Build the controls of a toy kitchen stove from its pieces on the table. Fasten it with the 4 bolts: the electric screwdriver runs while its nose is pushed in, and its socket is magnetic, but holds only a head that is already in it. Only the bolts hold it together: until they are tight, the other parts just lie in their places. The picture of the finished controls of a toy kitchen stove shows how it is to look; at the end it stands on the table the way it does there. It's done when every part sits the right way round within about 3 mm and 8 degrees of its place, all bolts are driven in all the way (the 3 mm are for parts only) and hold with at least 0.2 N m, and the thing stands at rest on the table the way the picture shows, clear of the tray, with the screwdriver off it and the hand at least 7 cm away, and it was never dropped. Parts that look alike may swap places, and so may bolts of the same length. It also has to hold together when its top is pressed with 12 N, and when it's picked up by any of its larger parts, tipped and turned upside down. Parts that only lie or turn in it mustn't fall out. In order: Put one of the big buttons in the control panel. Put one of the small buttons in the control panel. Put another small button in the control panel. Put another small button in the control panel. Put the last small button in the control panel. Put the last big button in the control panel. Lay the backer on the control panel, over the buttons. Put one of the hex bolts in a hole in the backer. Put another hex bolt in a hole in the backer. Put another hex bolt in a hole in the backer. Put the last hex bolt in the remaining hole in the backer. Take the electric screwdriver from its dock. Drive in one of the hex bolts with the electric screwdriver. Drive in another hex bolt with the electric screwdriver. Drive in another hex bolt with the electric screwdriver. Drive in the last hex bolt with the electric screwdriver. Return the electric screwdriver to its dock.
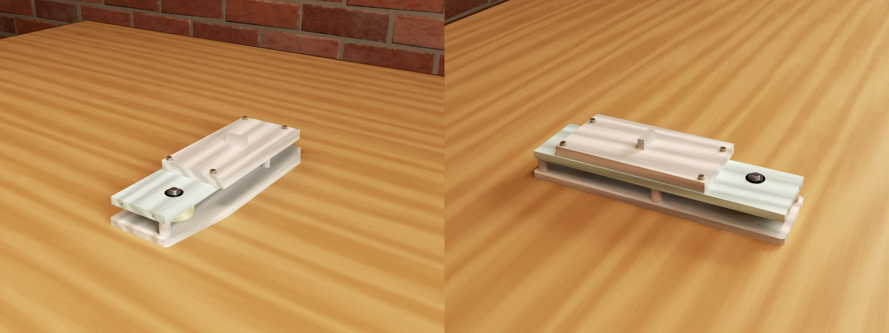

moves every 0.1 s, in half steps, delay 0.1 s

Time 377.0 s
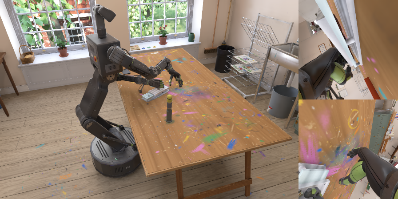C532 R552723663498568427591531526086t515496624i524597625m507598625r490540566l479539559e498673623 L523726672566531568429497570004t518466606i518438608m506456573r490460565l479461559e405702686

hold
hold
hold
hold
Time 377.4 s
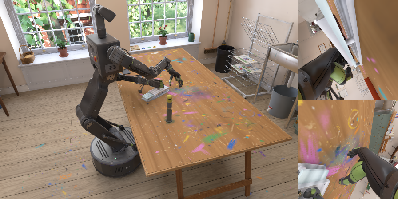C532 R552723663498568427591531526086t515496624i524597625m507598625r490540566l479539559e498673623 L523726672566531568429497570004t518467606i518439608m506456574r490460566l479461559e405702686

hold
hold
hold
hold
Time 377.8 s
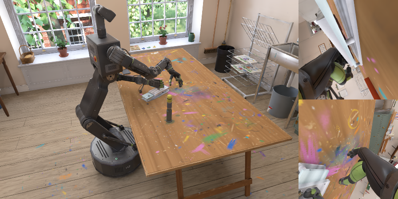C532 R552723663498568427591531526086t515496624i524597625m507598625r490540566l479539559e498673623 L523726672566531568429497570004t518467606i518439608m506456574r490460566l479461559e405702686

hold
hold
hold
hold
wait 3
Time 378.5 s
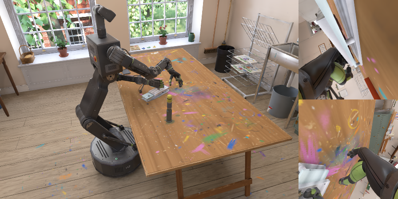C532 R552723663498568427591531526086t515496624i524597625m507598625r490540566l479539559e498673623 L523726672566531568429497570004t518467606i518439608m506456574r490460566l479461559e405702686

hold
hold
hold
hold
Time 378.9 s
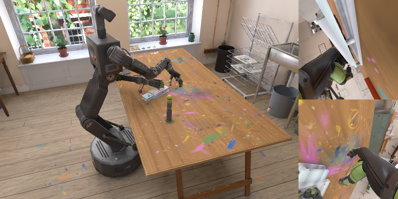C532 R552723663498568427591531526086t515496624i524597625m507598625r490540566l479539559e498673623 L523726672566531568429497570004t518467606i518439608m506456574r490460566l479461559e405702686

hold
hold
hold
hold
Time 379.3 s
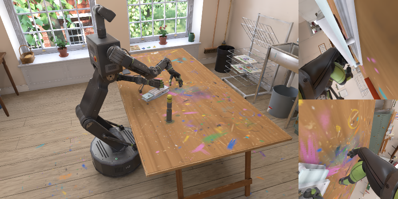C532 R552723663498568427591531526086t515496624i524597625m507598625r490540566l479539559e498673623 L523726672566531568429497570004t518467606i518439608m506456574r490460566l479461559e405702686

hold
hold
hold
hold
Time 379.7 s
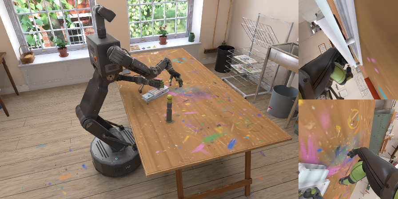C532 R552723663498568427591531526086t515496624i524597625m507598625r490540566l479539559e498673623 L523726672566531568429497570004t518467606i518439608m506456574r490460566l479461559e405702686

hold
hold
hold
hold
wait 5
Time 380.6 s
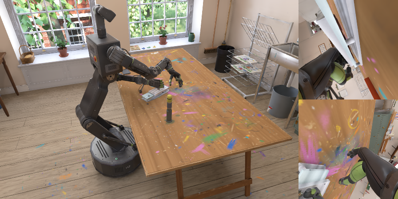C532 R552723663498568427591531526086t515496624i524597625m507598625r490540566l479539559e498673623 L523726672566531568429497570004t518467606i518439608m506456574r490460566l479461559e405702686

hold
hold
hold
hold
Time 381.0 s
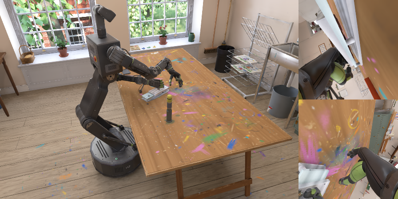C532 R552723663498568427591531526086t515496624i524597625m507598625r490540566l479539559e498673623 L523726672566531568429497570004t518467606i518439608m506456574r490460566l479461559e405702686

hold
hold
hold
hold
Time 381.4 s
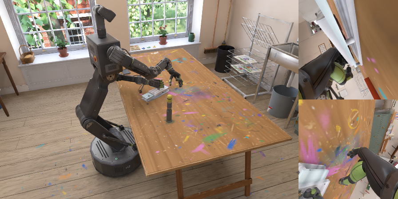C532 R552723663498568427591531526086t515496624i524597625m507598625r490540566l479539559e498673623 L523726672566531568429497570004t518467606i518439608m506456574r490460566l479461559e405702686

hold
hold
hold
hold
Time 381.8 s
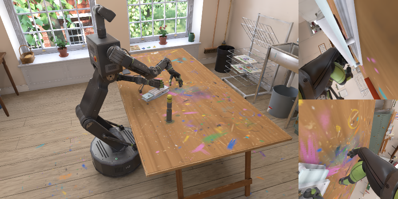C532 R552723663498568427591531526086t515496624i524597625m507598625r490540566l479539559e498673623 L523726672566531568429497570004t518467606i518439608m506456574r490460566l479461559e405702686

hold
hold
hold
hold
hold
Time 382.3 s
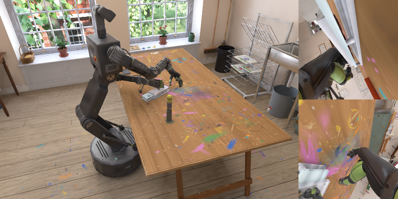C532 R552723663498568427591531526086t515496624i524597625m507598625r490540566l479539559e498673623 L523726672566531568429497570004t518467606i518439608m506456574r490460566l479461559e405702686

hold
hold
hold
hold
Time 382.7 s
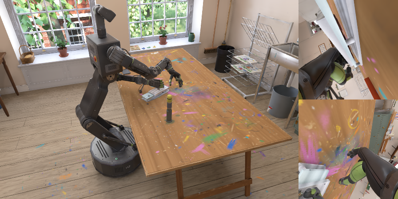C532 R552723663498568427591531526086t515496624i524597625m507598625r490540566l479539559e498673623 L523726672566531568429497570004t518467606i518439608m506456574r490460566l479461559e405702686

hold
hold
hold
hold
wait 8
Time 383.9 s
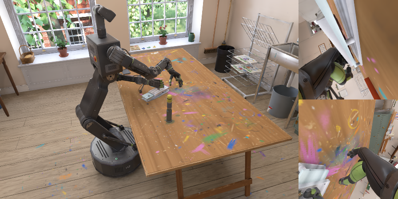C532 R552723663498568427591531526086t515496624i524597625m507598625r490540566l479539559e498673623 L523726672566531568429497570004t518467606i518439608m506456574r490460566l479461559e405702686

hold
hold
hold
hold
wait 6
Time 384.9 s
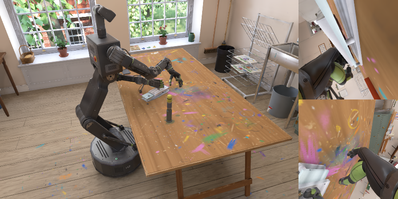C532 R552723663498568427591531526086t515496624i524597625m507598625r490540566l479539559e498673623 L523726672566531568429497570004t518467606i518439608m506456574r490460566l479461559e405702686

hold
hold
hold
hold
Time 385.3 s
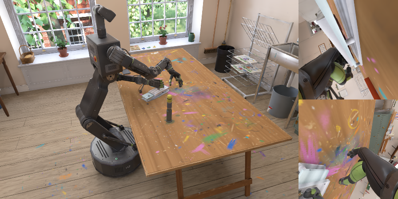C532 R552723663498568427591531526086t515496624i524597625m507598625r490540566l479539559e498673623 L523726672566531568429497570004t518467606i518439608m506456574r490460566l479461559e405702686

hold
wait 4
R500492498
R503476496500504500500 L498494500
R509466489502508500500 L498490500
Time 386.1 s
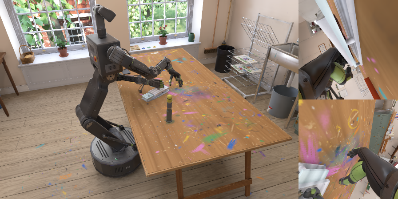C532 R552723663498568427591531526086t515496624i524597625m507598625r490540566l479539559e498673623 L523726672566531568429497570004t518467606i518439608m506456574r490460566l479461559e405702686

R519466476506516501500 L498486500
R528476457508524501500 L496480497
R532488438508530501500 L493472493
R530500427510532501500 L489466491
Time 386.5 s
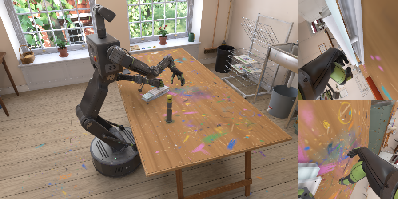C532 R556717658489571430594531517086t515496624i524597625m507598625r490540566l479539559e501671621 L523723672566531568429497570004t518467606i518439608m506456574r490460566l479461559e405702687

R521508430508530499500 L484460484
R510510441506524499500 L478456485
R502512456506520499500 L471460494
R498512469504514499500 L457472508
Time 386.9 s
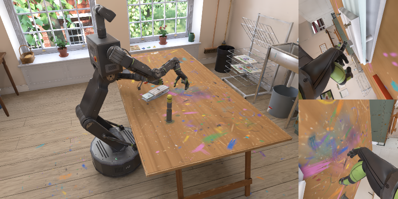C532 R561719644475575439595530498086t515496624i524597625m507598625r490540566l479539559e503672612 L520715669566531568429497571004t518467606i518439608m506456574r490460566l479461559e403702687

R494514483502508500500 L438482530e449504538
R495512491500504500500 L421490548
L416498560
L419502562500498500500
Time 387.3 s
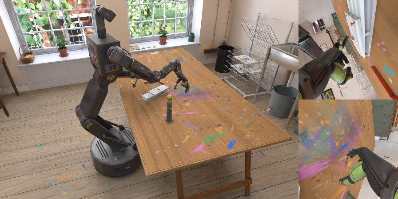C532 R560722639471576442595530492086t515496624i524597625m507598625r490540566l479539559e503674609 L507711674567531568429497571004t518467606i518439608m506456574r490460566l479461559e393703694

L428504559498494502500
L438506554496488503500
L447506550493478507500
L449504550489468509500
